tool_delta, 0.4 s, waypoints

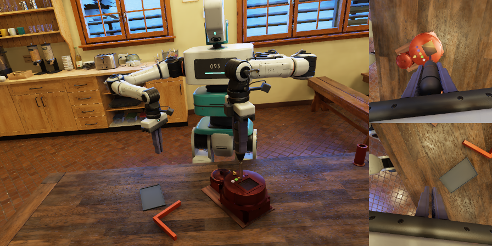R -171 549 982, 0 100 0, -53 0 -85, 7. L 148 420 732, 3 100 4, 20 4 -98, 35. Base. Camera 718, -4 40 92, 100 10 0

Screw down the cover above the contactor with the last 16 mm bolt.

R500500500500500500501 L461538527499500513465 B500500500
